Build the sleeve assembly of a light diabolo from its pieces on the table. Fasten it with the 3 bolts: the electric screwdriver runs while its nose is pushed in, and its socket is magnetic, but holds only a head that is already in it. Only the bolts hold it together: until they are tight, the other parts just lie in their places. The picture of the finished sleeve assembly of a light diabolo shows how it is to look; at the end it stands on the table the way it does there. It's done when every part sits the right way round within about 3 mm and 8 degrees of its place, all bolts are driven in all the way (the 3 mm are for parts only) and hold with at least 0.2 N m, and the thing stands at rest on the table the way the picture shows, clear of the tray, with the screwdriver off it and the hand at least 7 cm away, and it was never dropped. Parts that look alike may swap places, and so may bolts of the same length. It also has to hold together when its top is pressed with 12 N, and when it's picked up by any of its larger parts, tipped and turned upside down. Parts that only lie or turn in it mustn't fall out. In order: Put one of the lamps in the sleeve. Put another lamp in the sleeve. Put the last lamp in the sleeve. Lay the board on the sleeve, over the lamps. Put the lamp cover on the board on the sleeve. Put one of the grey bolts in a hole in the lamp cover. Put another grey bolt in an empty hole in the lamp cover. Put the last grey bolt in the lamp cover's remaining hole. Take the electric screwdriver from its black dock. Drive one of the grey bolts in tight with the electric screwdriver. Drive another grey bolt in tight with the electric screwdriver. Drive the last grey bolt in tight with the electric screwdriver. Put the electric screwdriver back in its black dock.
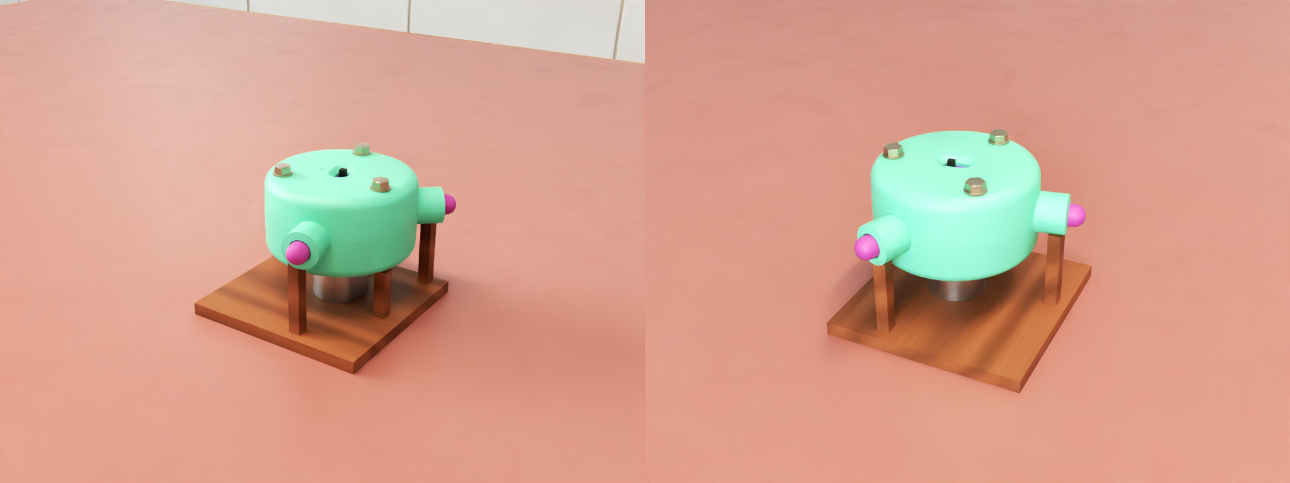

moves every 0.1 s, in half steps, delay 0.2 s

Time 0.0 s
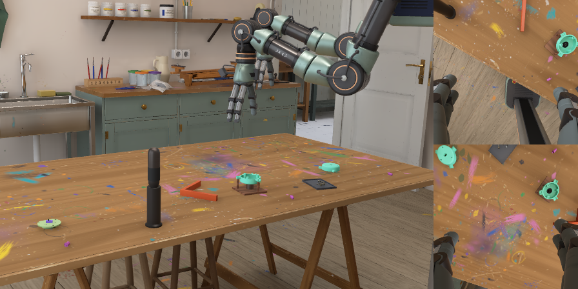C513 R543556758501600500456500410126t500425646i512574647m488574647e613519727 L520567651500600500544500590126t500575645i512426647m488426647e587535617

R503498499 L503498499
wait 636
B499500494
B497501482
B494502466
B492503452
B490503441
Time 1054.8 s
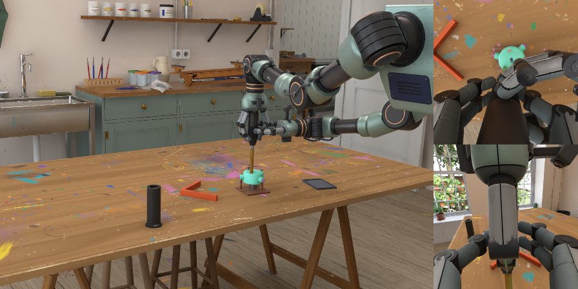C513 R532589703406500467467500594030t500476646i512523646m488523647e642567668 L531594703500600501594499533025t500521645i512479646m488479647e565547631

hold
hold
hold
hold
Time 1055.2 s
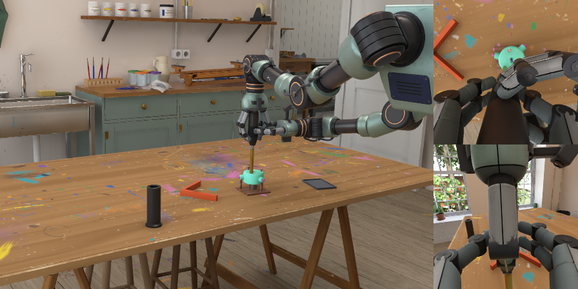C513 R532589703406500467467500594030t500476646i512523646m488523647e642567668 L531594703500600501594499533025t500521645i512479646m488479647e565547631

hold
Rt500504499i500496499m500496499
Rt500502500i500498500m500498500
Rt500499500i500501500m500501500
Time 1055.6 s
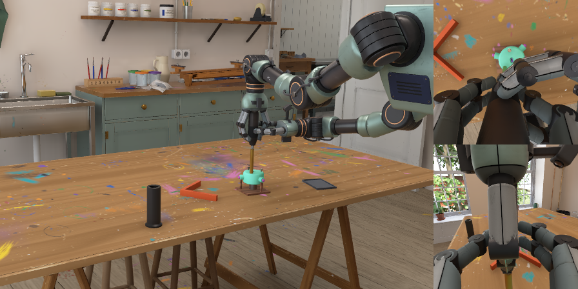C513 R532589703406500467467500594030t500476646i512523646m488523647e642567668 L531594703500600501594499533025t500521645i512479646m488479647e565547631

Rt500498500i500502500m500502500
Rt500497500i500503500m500503500
Rt500496500i500504500m500504500
Rt500494500i500505500m500506500
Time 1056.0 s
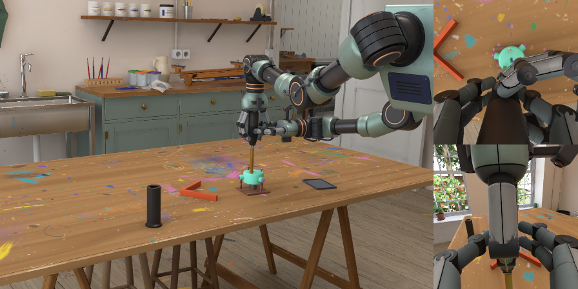C513 R532589703406500467467500594033t500475646i512525647m488525647e642567668 L531594703500600501594499533025t500521645i512479646m488479647e565547631

Ri500504500
Ri500503500
hold
Rt500499500
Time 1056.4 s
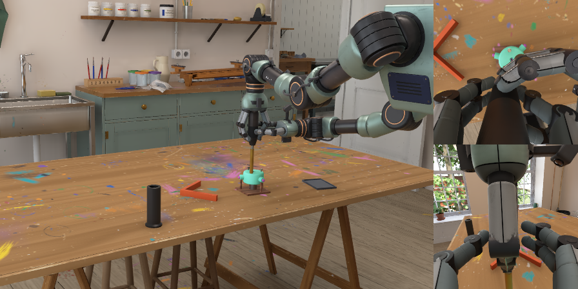C513 R532589703406500467467500594043t500469646i512529647m488530647e642567668 L531594703500600501594499533025t500521645i512479646m488479647e565547631

Rt500494500i500506500m500506500
Ri500506500
hold
hold
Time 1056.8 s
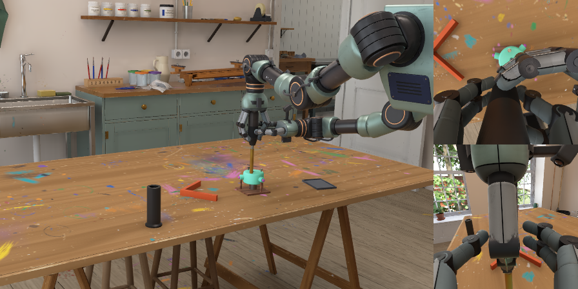C513 R532589703406500467467500594048t500467646i512532647m488532647e642567668 L531594703500600501594499533025t500521645i512479646m488479647e565547631

hold
Rt500499500i500501500m500501500
R506498500t500498500i500502500
R514498503m500501500
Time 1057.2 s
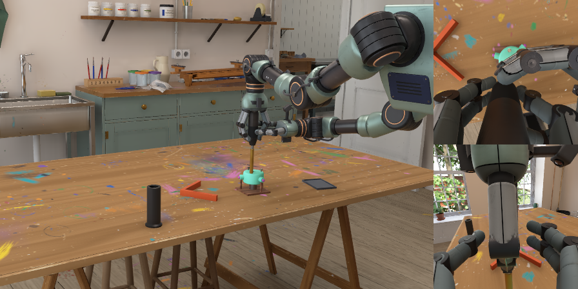C513 R532589703406500467467500594057t500463646i512536647m488537647e642567668 L531594703500600501594499533025t500521645i512479646m488479647e565547631

R528498506
R539496510t500499500i500501500m500502500
R543500516501502498500t500491500i500510500m500510500
R540508523503506492500t500498500i500502500m500502500
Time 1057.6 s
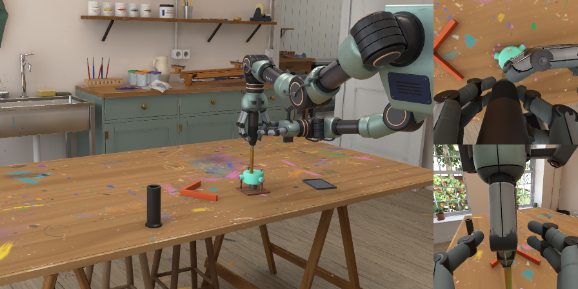C513 R535589704406500467467500594059t500461646i512538647m488537647e644569667 L531594703500600501594499533025t500521645i512479646m488479647e565547631

R530522528505512487500t500492500i500508500m500508500
R519536537506520479500t500494500i500502500m500502500
R506546541508524473500t500490500i500510500m500510500
R497550544509528469500t500484500i500517500m500517500
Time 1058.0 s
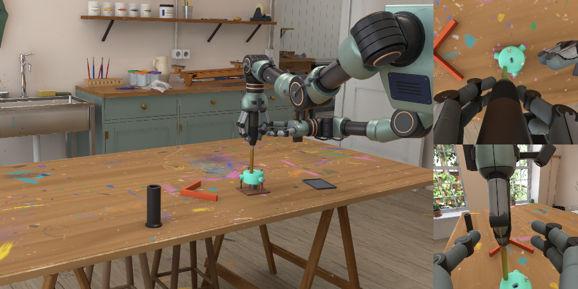C513 R542592709404505471471500596070t500456646i512543647m488543647e650573666 L531594703500600501594499533025t500521645i512479646m488479647e565547631

R490556545511530466500t500481500i500521500m500522500
R489560547511532464500
R490558545511532466500i500508499m500508499
R491556541509528469500t500497499
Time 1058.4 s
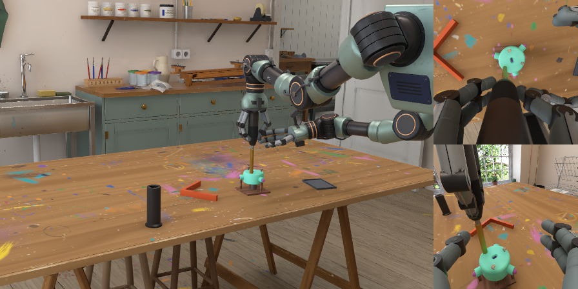C513 R542603719404527490490498599105t500438646i512560647m488560648e650574665 L531594703500600501594500533025t500521645i512479646m488479647e565547631

R490546533508522477500
R492536521506514485500
R493524508503508492500
R494514504501504496500
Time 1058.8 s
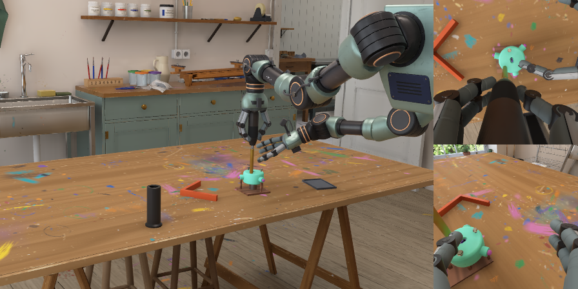C513 R540616728412547511508492599120t500431646i512568647m488568647e645571665 L531594703500600501594499533025t500521645i512479646m488479647e565547631

R496506501
R498504499
hold
hold
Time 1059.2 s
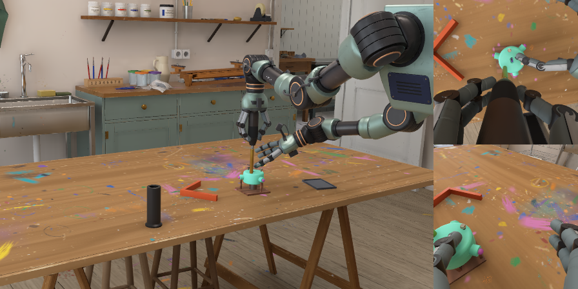C513 R539620730414550514511491599120t500430645i512568647m488568647e643568667 L531594703500600501594499533025t500521645i512479646m488479647e565547631

R503496499
hold
hold
hold
hold
hold
hold
hold
hold
hold
hold
hold
hold
hold
hold
Lm500502500
hold
hold
Lm500503499
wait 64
R501500496
R501504496
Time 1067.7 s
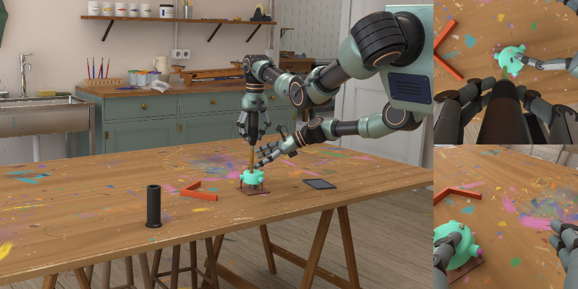C513 R538620730414550514511491599121t500430645i512568647m488568647e642567668 L531594703500600501594499533025t500521645i512479646m488479647e565547631

R501506498
R503508499
R503506497
R504510495t500501500
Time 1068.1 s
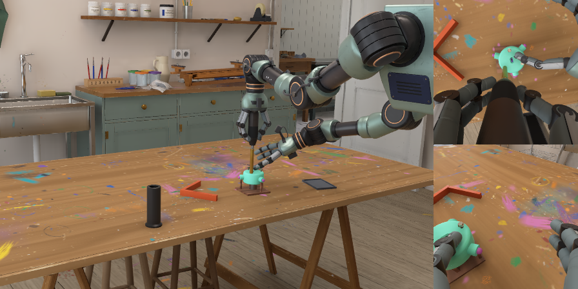C513 R538622731414550514511491599121t500430645i512568647m488568647e642567669 L531594703500600501594499533025t500521645i512479646m488479647e565547631

R503510497
hold
Rt500502501
R504508495
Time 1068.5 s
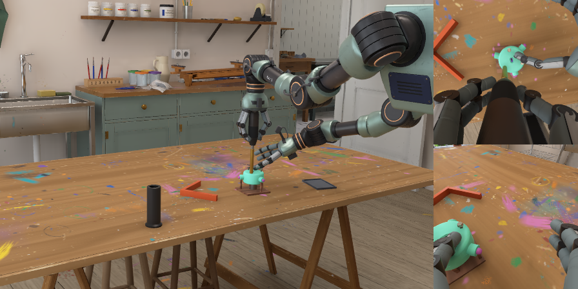C513 R538622731414549514511492599121t500430645i512568647m488568647e642565670 L531594703500600501594500533025t500521645i512479646m488479647e565547631

hold
Rt500503501
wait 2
Rt500503502
hold
Li500505498m500504499
R504508495506500496500t500504501 L501496498t500491497i500508497m500507498
R504508495508500495500 Lt500489497i500510497m500508498
L501490498t500488496
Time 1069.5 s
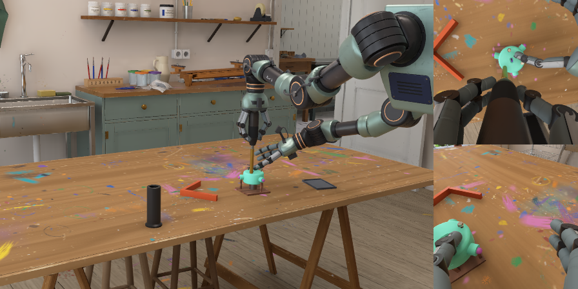C513 R538622731414549513511493599121t500430646i512568647m488568647e642565670 L531594703500600501594500533025t500521645i512479646m488479647e565547631

L500482500
L500476500m500508497
L502474501
L502480501
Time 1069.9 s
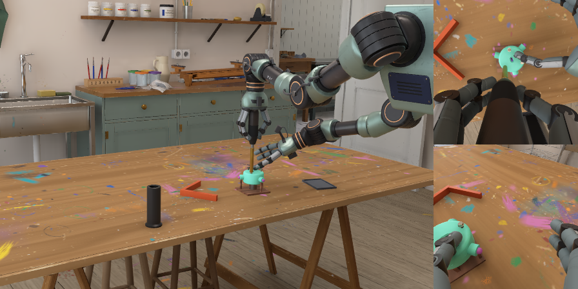C513 R538622730414550514511491599120t500431646i512568647m488568647e642566670 L531592703500600501594499533024t500521645i512480646m488480647e565547631

Rt500504500 L502484501
L501490498
L501494498
R505508498
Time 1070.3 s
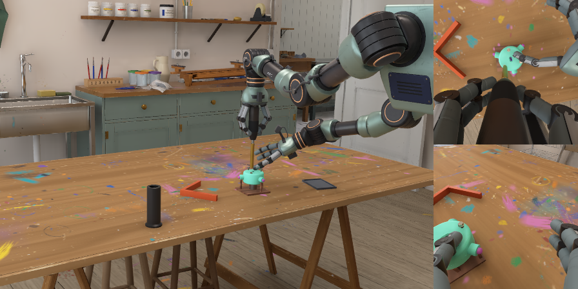C513 R538622730414550514511491599120t500431645i512568647m488568647e642566670 L531589703500600501594499533024t500521645i512480646m488480647e564545632

R505504498
R505496498t500504502 L504498501
R506486496 L508498503
R508474495 L514496507
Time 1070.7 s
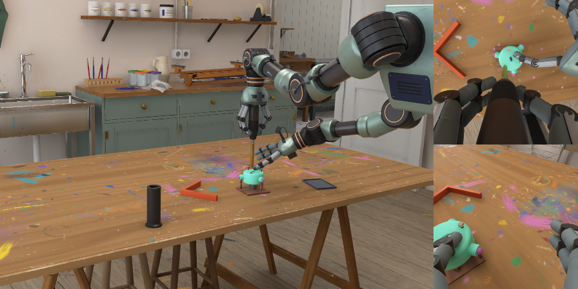C513 R538622730415550514511491599120t500431645i512568647m488568647e642566669 L531589703500600501594499533024t500521645i512480646m488480647e564545632

R514462492t500502500i500497500m500498500 L519494511
R522456491501498504500t500508499i500489500m500489500 L524492515
R532454488499494508500t500509499i500488500m500488500 L528494517
R540450485497488514500t500508499i500488500m500489500 L527498519
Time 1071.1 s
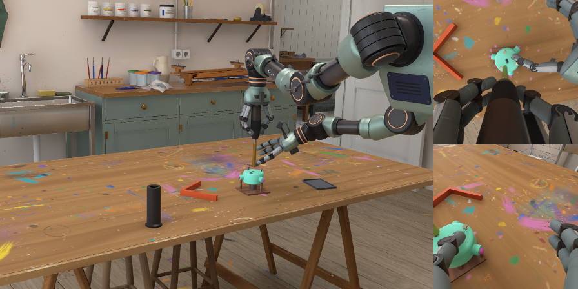C513 R540617730415551515511489599114t500435646i512566647m488567647e644570665 L533589706500600501594499533024t500521645i512480646m488480647e566544633

R542446479494482521500t500505500i500488500m500489500 L524502515
R539448476492476527500t500504500i500488500m500488500 L519502511
R539448476493474531500t500505500i500488500m500488500 L514502507
R538450478493474531500t500507500i500489500m500488500 L508502501
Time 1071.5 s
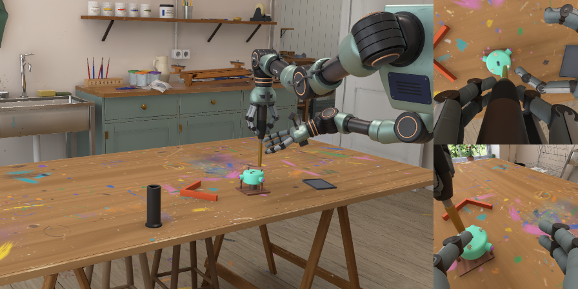C513 R548606726409541505502493600088t500445646i512550647m488551647e651576662 L538590710500600500594499533024t500521645i512480646m488480646e567541635

R545450476490472533500t500508500i500495500m500495500 L503502497
R544450473491472535500t500509500i500496500m500495500 L501500496
R544452473492474533500t500509500m500497500
R534460476492478527500t500498500m500498500 L501496496
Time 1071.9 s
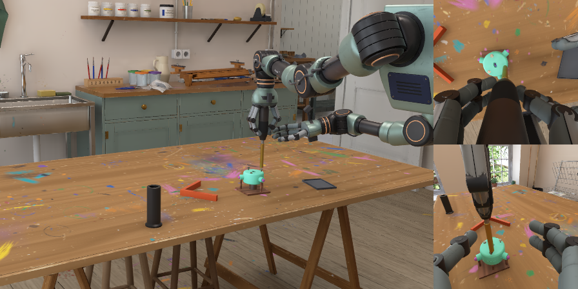C513 R556596721403519485484498599069t500453646i512539647m488540647e659578665 L540591711500600501594499533024t500521645i512480646m488480646e568539636

R523472483495484519500t500502499i500494499m500494499
R513484488t500507499i500491499m500491499
Rt500513499i500490499m500490499
Rt500503500i500503500m500503500
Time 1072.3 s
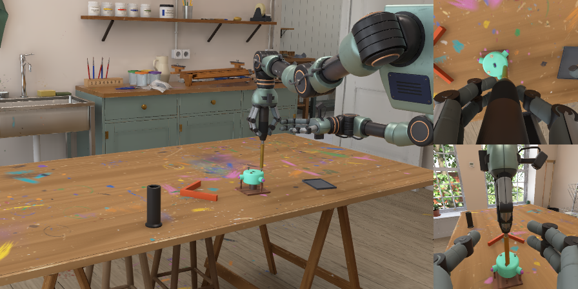C513 R562589717404501472472498596061t500457645i512535646m488535646e663578668 L540591711500600501594499533024t500521645i512480646m488480646e568539636

hold
Ri500507501m500507501
hold
hold
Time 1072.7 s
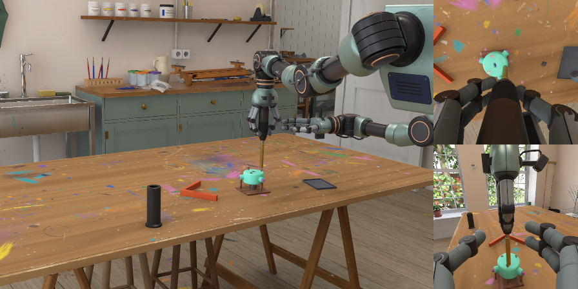C513 R562588717404501471471498596054t500463645i512535646m488535646e664579668 L540591711500600501594499533024t500521645i512480646m488480646e568539636

hold
hold
hold
hold
hold
hold
hold
hold
hold
hold
hold
hold
hold
hold
hold
Lm500508498
hold
hold
hold
hold
hold
hold
hold
hold
hold
hold
hold
hold
hold
hold
hold
hold
hold
hold
hold
hold
hold
hold
hold
hold
hold
hold
hold
hold
hold
hold
hold
Li500509497
hold
hold
hold
hold
hold
hold
Lm500508497
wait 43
Lt500490496i500508498m500507498
L504496495
L503496492t500491497i500507498m500506498
L503496491
L502496490
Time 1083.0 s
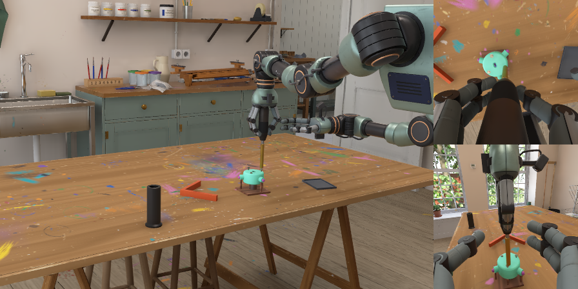C513 R562588717404501471471498596057t500463645i512537647m488537647e664579668 L540591711500600501594499533024t500521645i512480646m488480647e568539636

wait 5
Lt500492497
hold
Li500506498
Lt500491497
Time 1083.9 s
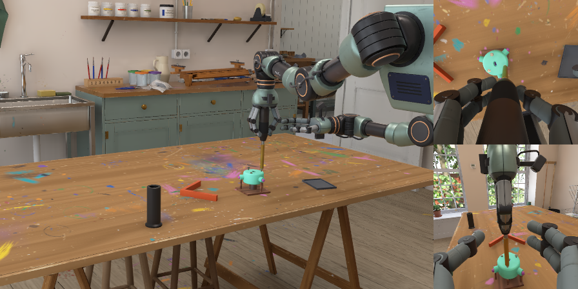C513 R562588717404501471471498596057t500463645i512537647m488537647e664579668 L540591710500600501594499533024t500521645i512479646m488480647e569541635

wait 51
L499494496
hold
hold
hold
hold
hold
hold
hold
hold
hold
hold
hold
hold
hold
hold
hold
hold
hold
hold
hold
hold
hold
hold
hold
hold
hold
hold
hold
hold
hold
hold
hold
hold
hold
hold
hold
hold
hold
Lm500505498
hold
hold
hold
hold
hold
hold
Li500507498
hold
hold
hold
hold
hold
hold
hold
hold
hold
hold
hold
hold
hold
hold
hold
hold
hold
hold
hold
hold
hold
hold
hold
hold
hold
hold
hold
hold
hold
hold
hold
hold
hold
hold
hold
hold
hold
hold
hold
hold
hold
hold
hold
hold
hold
Lm500505499
hold
hold
hold
hold
hold
hold
hold
hold
hold
hold
hold
hold
hold
hold
hold
hold
hold
Lt500492497
hold
L501496496i500506498
hold
L501498496
hold
L502498494
hold
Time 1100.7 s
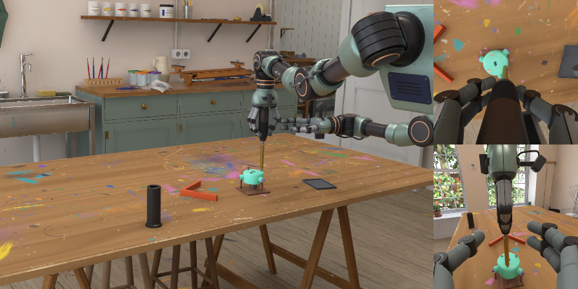C513 R562588717404501471471498596057t500463645i512537647m488537647e664579668 L540592710500600501594499533024t500521645i512479646m488479647e569541635

hold
L501498496
hold
L501500498t500493498
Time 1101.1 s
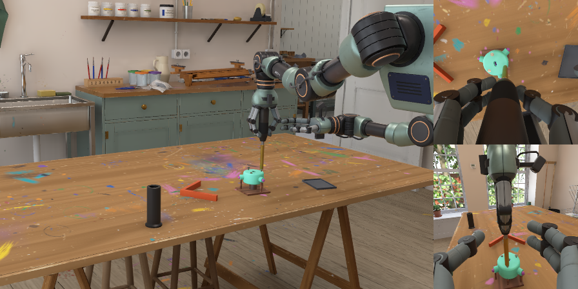C513 R562588717404501471471498596057t500463645i512537647m488537647e664579668 L540592709500600501594499533024t500521645i512479646m488479647e569542635

hold
L501496496
hold
hold
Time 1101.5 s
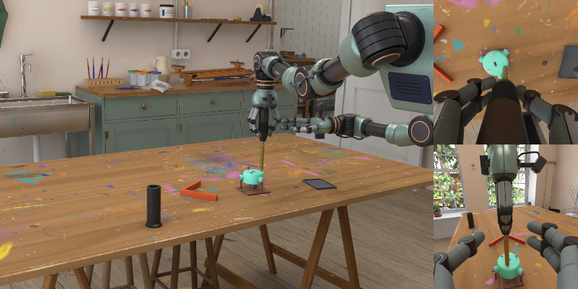C513 R562588717404501471471498596057t500463645i512537647m488537647e663579668 L540592710500600501594500533024t500521645i512479646m488479647e568541635

hold
hold
hold
hold
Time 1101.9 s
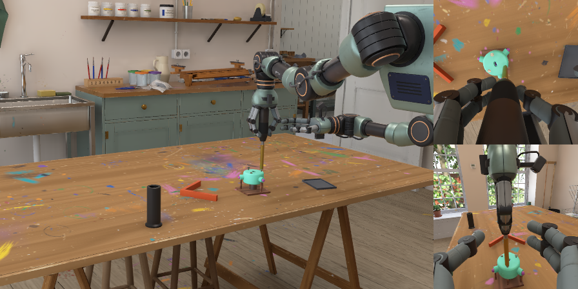C513 R562588717404501471471498596057t500463645i512537647m488537647e663579668 L540592710500600501594500533024t500521645i512479646m488479647e568541635

hold
hold
hold
hold
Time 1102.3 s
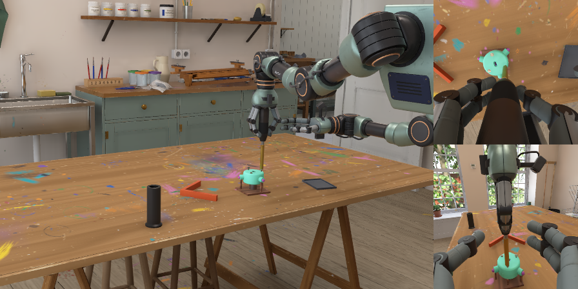C513 R562588717404501471471498596057t500463645i512537647m488537647e663579668 L540592710500600501594500533024t500521645i512479646m488479647e569541635

hold
hold
hold
hold
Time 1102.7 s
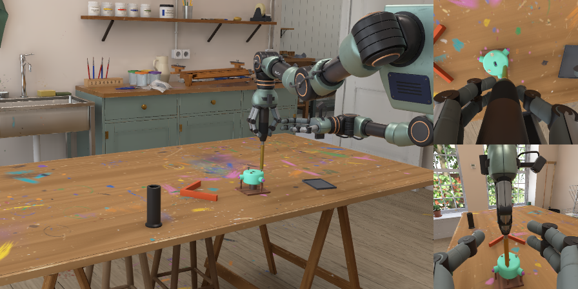C513 R562588717404501471471498596057t500463645i512537647m488537647e663579668 L540592710500600501594500533024t500521645i512479646m488479647e569541635

hold
hold
hold
hold
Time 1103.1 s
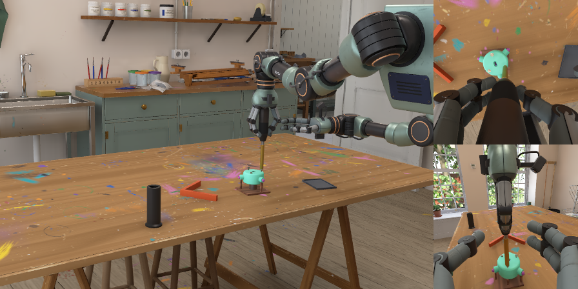C513 R562588717404501471471498596057t500463645i512537647m488537647e663579668 L540592710500600501594500533024t500521645i512479646m488479647e569541635

hold
hold
R497498497
R489496494
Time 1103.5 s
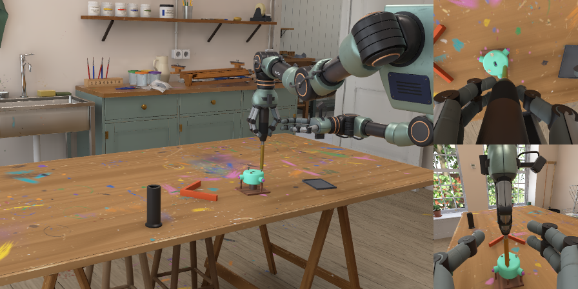C513 R562588717404501471471498596057t500463645i512537647m488537647e663579668 L540592710500600501594500533024t500521645i512479646m488479647e569541635

R476494489497500501500
R465492485497498501500
R457492484
R454490485498498499500
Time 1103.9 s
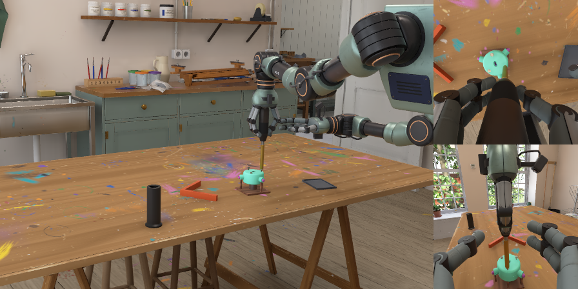C513 R560588716404501471471498596057t500462645i512537647m488537647e662578668 L540592710500600501594500533025t500521645i512479646m488479647e569541635

R458492487
R466496488
R477498487
R484498490
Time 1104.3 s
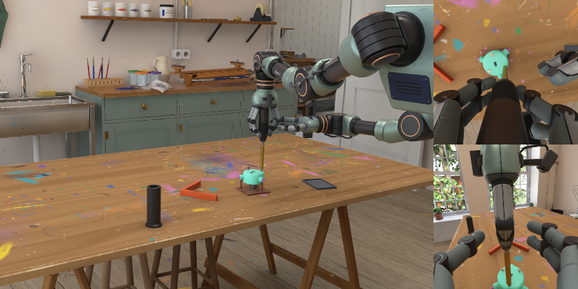C513 R551587713405500470470500595057t500462645i512537647m488537647e655575668 L540592710500600501594499533024t500521645i512479646m488479647e569541635

R492498493
R497496497
hold
hold
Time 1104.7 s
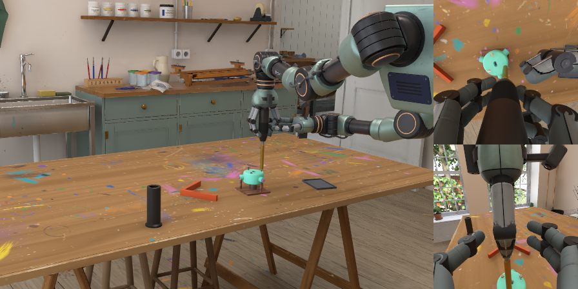C513 R547587712405500470470500595057t500462645i512537647m488537647e652574668 L540592710500600501594499533024t500521645i512479646m488479647e569541635

hold
hold
hold
hold
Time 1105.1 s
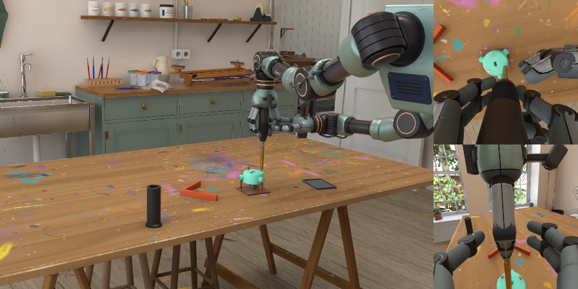C513 R546587712405500470470500595057t500462645i512537647m488537647e652573668 L540592710500600501594499533025t500521645i512479646m488479647e569541635

hold
hold
hold
hold
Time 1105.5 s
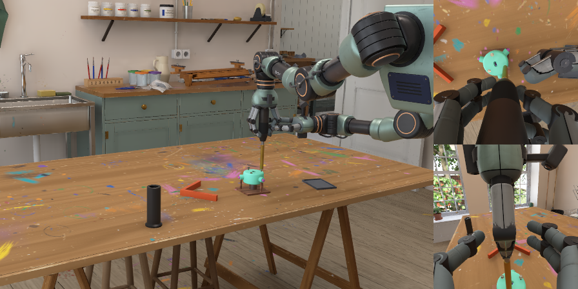C513 R546587712405500470470500595057t500462645i512537647m488537647e652573668 L540592710500600501594499533025t500521645i512479646m488479647e569541635

hold
hold
hold
hold
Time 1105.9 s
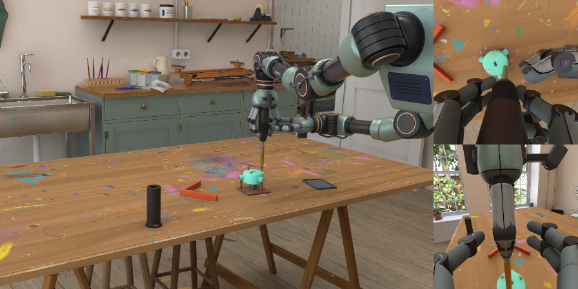C513 R546587712405500470470500595057t500462645i512537647m488537647e652574668 L540592710500600501594499533025t500521645i512479646m488479647e569541635

hold
hold
hold
hold
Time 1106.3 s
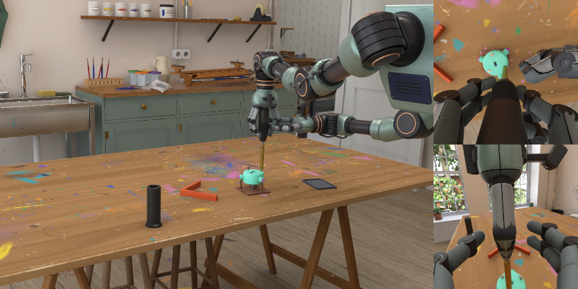C513 R546587712405500470470500595057t500462645i512537647m488537647e652574668 L540592710500600501594499533025t500521645i512479646m488479647e569541635

hold
hold
Li500505499
hold
